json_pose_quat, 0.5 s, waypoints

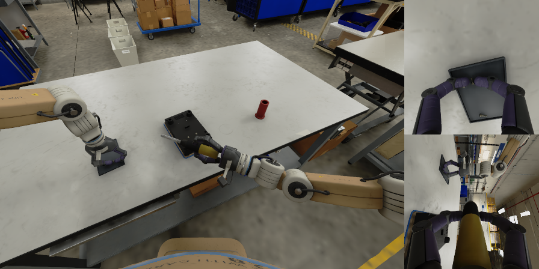R 403 31 156, 39 92 3, -1 -3 100, 23, tips 0 -21 130, 0 18 130. L 430 347 1, 0 0 -100, -34 94 0, 8, tips 0 13 129, 0 -11 130. Base. Head 0 50. Camera 101 1 574, 64 0 -77, 0 -100 0
{"right": {"position": [0.403, 0.031, 0.156], "rotation": [0.141, 0.137, 0.682, 0.704], "gripper": 0.023, "thumb": [0.000, -0.021, 0.130], "index": [0.000, 0.018, 0.130]}, "left": {"position": [0.430, 0.347, 0.001], "rotation": [0.003, -0.170, 0.985, 0.001], "gripper": 0.008, "thumb": [0.000, 0.013, 0.129], "index": [0.000, -0.011, 0.130]}, "base": [0.000, 0.000, 0.000], "head": [0.001, 0.873]}

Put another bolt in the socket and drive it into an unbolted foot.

{"right": {"position": [0.403, 0.031, 0.157], "gripper": 0.008, "thumb": [0.000, -0.002, 0.116], "index": [0.000, -0.010, 0.111]}, "left": {"position": [0.429, 0.347, -0.002], "rotation": [0.002, -0.170, 0.985, 0.001], "gripper": 0.000, "thumb": [0.000, 0.008, 0.127], "index": [0.000, -0.005, 0.127]}}
